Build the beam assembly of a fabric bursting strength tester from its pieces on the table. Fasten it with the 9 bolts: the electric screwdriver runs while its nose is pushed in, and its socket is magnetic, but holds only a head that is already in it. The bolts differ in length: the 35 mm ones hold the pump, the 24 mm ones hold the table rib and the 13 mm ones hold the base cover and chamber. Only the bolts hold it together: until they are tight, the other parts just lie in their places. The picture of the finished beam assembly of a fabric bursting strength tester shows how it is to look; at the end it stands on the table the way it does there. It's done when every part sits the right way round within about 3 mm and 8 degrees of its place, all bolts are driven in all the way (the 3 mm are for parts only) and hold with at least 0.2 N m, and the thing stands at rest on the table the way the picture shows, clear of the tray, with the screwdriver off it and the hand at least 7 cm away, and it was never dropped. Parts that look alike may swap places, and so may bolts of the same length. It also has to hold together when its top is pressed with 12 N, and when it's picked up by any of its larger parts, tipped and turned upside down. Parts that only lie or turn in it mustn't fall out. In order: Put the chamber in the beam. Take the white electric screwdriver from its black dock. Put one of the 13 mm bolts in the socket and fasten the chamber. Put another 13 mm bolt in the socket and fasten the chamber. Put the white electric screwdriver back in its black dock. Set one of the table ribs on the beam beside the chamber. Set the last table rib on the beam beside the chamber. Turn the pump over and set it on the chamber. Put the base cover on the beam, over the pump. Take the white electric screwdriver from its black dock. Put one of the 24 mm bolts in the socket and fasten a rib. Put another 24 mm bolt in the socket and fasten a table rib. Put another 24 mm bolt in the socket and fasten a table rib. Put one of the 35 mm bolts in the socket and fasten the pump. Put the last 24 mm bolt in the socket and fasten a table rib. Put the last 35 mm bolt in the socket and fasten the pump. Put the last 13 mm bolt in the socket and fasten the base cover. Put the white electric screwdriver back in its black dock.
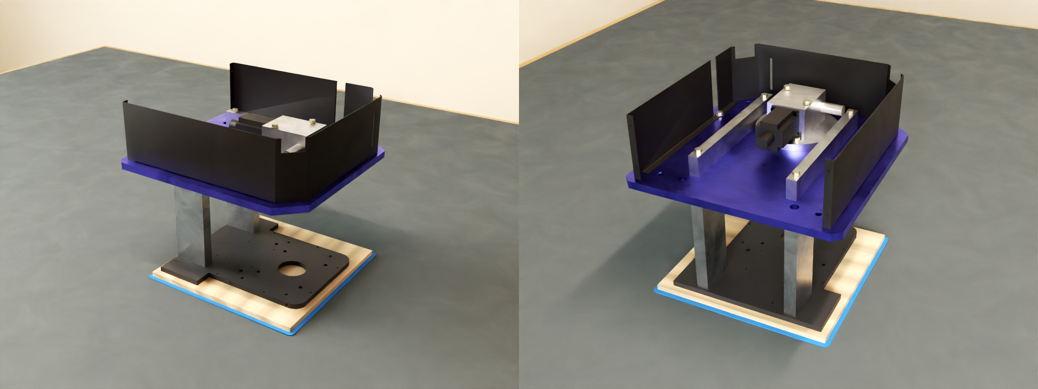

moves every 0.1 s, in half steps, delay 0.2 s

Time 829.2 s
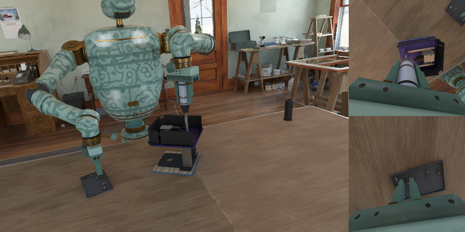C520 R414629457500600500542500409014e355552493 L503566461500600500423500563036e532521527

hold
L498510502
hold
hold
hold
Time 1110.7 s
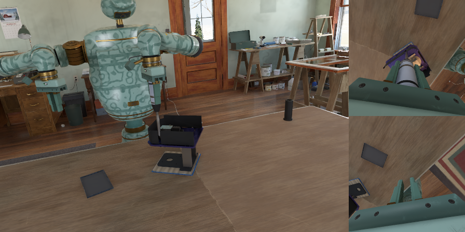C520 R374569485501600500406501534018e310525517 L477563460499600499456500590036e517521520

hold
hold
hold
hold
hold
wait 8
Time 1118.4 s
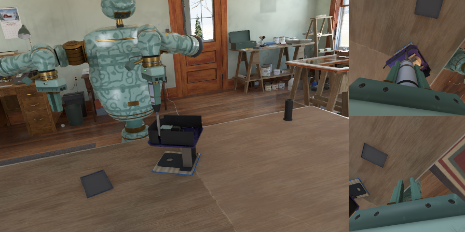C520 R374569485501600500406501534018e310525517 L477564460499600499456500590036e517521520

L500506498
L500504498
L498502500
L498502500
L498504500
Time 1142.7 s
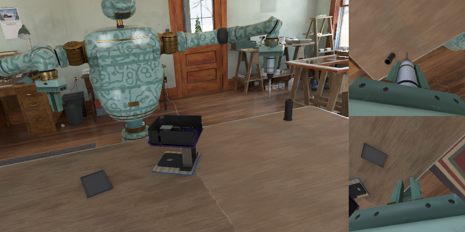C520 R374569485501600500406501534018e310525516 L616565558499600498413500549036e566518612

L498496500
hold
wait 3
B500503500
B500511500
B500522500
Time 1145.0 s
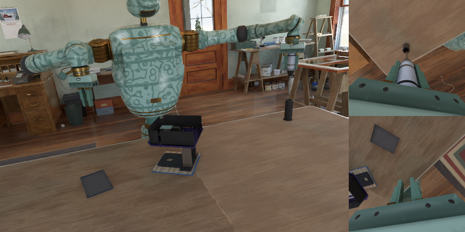C520 R403569493500600500406500533018e338525524 L645566567499600499413500548036e595518620

hold
hold
hold
hold
hold
hold
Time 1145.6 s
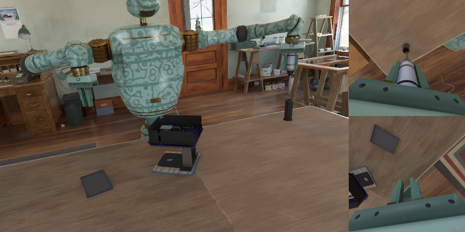C520 R403569493501600500406500533018e338525524 L644565567499600499413500549036e595518620

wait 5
L500498500
L500500500
L500504500
L500506500
L500508498
L500510498
L498508500
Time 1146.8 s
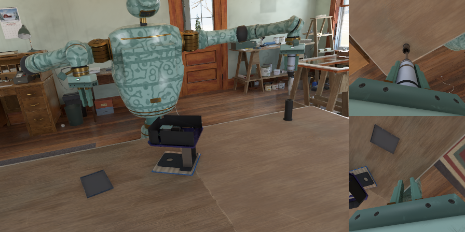C520 R403569493501600500406501533018e338525524 L645567566499600499413500548036e595518619

L498504500
hold
hold
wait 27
L500504500
L502514500
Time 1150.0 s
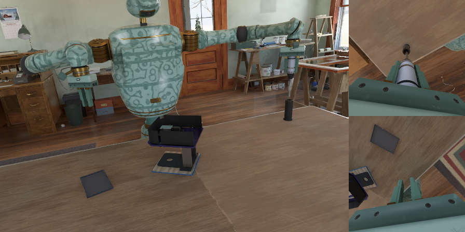C520 R403569493501600500406500533018e338525524 L645569566499600499413500548036e595518620

L502528500
L500538498
L500542498
L500544500
L500544502
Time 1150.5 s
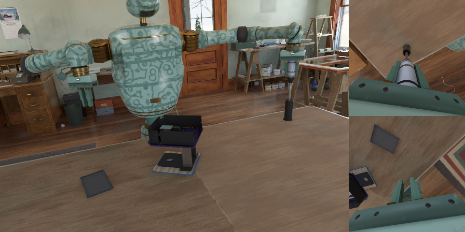C520 R403569493501600500406501533018e338525524 L645577565499600499413500548036e595519619

L498544502
L496542502
L498540502
L500534502
L500526502
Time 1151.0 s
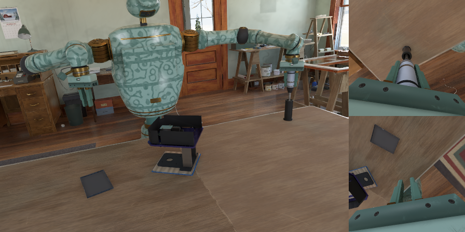C520 R403569493501600500406501533018e338525524 L645590566499600499413500548036e596521617

L500518502
L500512502
hold
hold
hold
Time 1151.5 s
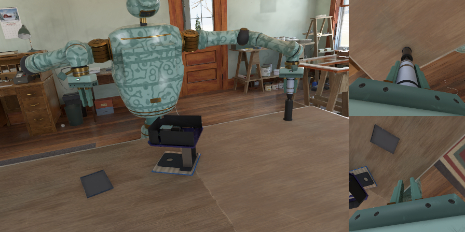C520 R403569493501600500406500533018e338525524 L645597566499600499412500548036e596522616

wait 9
L498498500
L498500500
L498502500
L500502500
L500504500
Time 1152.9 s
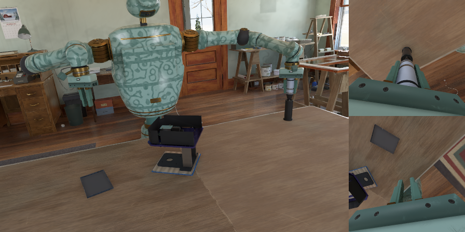C520 R403569493501600500406500533018e338525524 L645597566499600499412500548036e596522616

L498506500
L498506500
L498504502
L498504502
L498504502
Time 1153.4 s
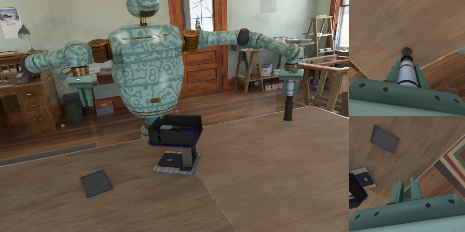C520 R403569493501600500406500533018e338525524 L645600566499600499413500548036e596522615

L498504500
hold
hold
hold
hold
hold
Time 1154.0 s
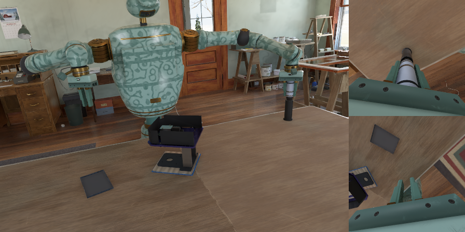C520 R403569493501600500406501533018e338525524 L645601565500600498412501548036e596523615

hold
hold
hold
L498502502500500500526
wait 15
L500500500
L500496500
L500490500
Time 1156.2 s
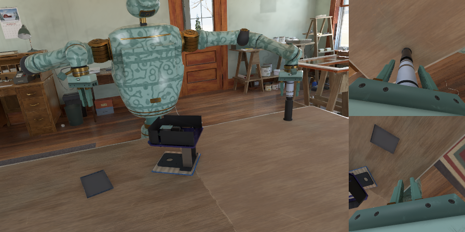C520 R403569493501600500406501533018e338525524 L645601566500600499412501548062e596523615

L500480502
L500472502
L500464500
L500460500
L500458500
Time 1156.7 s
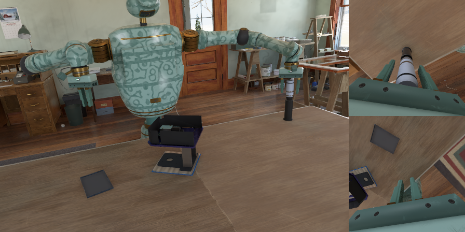C520 R403569493501600500406501533018e338525524 L645595566500600498413501548062e596521617

L500458502
L500458500
L498460500
L498458500
L500458500
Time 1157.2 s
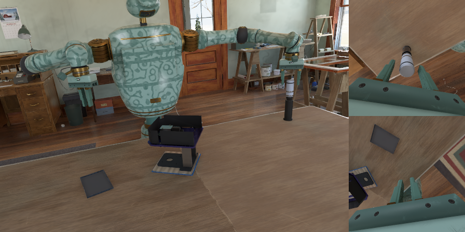C520 R403569493501600500406501533018e338525524 L645583566500600498412501548062e595519619

L500464500
L502470500
L500478500
L500488500
L500494500
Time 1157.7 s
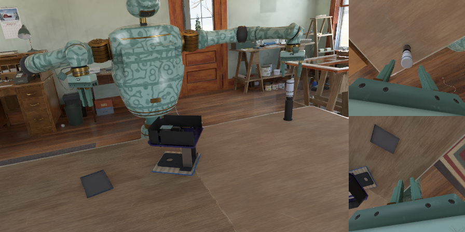C520 R403569493501600500406501533018e338525524 L645574566500600498413501549062e595518619

hold
hold
hold
hold
hold
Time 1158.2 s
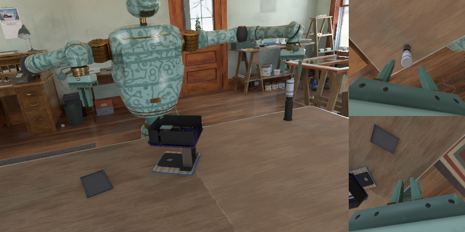C520 R403569493501600500406501533018e338525524 L645573566500600498413500548062e595518619

hold
hold
hold
hold
hold
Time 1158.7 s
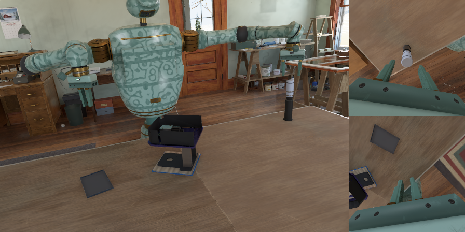C520 R403569493501600500406501533018e338525524 L645574566500600498413500548062e595518619

done
